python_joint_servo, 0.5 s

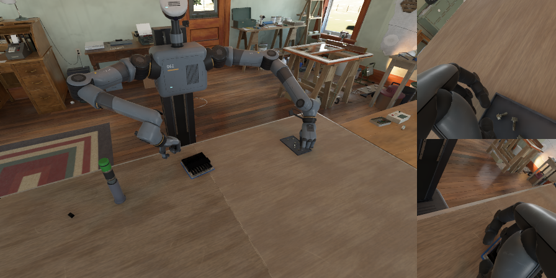R joints 58 78 -71 118 120 -63 -80, 421 -180 68, 0 0 -100, -49 87 0, 10, tips 17 28 107, 26 65 109, 6 44 75, -13 40 67. L joints 46 81 -67 77 121 -35 -42, 595 480 24, 0 -1 -100, -87 49 0, 5, tips 17 -31 108, 25 -61 109, 6 -44 75, -13 -40 67. Torso joints 605. Base. Camera 1181 -288 722, -74 30 -60, 38 92 -2
right.servo_j([1.016, 1.357, -1.245, 2.055, 2.102, -1.105, -1.396])
right.gripper.move(0.010)
right.move_thumb(0.017, 0.028, 0.107)
right.move_index(0.026, 0.065, 0.109)
right.move_middle(0.006, 0.044, 0.075)
right.move_ring(-0.013, 0.040, 0.067)
left.servo_j([0.809, 1.417, -1.176, 1.337, 2.106, -0.618, -0.741])
left.gripper.move(0.005)
left.move_thumb(0.017, -0.031, 0.108)
left.move_index(0.025, -0.061, 0.109)
left.move_middle(0.006, -0.044, 0.075)
left.move_ring(-0.013, -0.040, 0.067)
torso.move(0.605)
base.move(0.000, 0.000, 0.000)

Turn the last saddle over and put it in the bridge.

right.servo_j([0.953, 1.588, -1.259, 2.132, 2.154, -0.896, -1.274])
right.move_thumb(0.017, 0.027, 0.107)
right.move_index(0.025, 0.065, 0.109)
right.move_middle(0.006, 0.044, 0.074)
right.move_ring(-0.013, 0.040, 0.066)
left.servo_j([0.811, 1.418, -1.176, 1.338, 2.105, -0.618, -0.739])
left.gripper.move(0.004)
left.move_thumb(0.017, -0.032, 0.108)
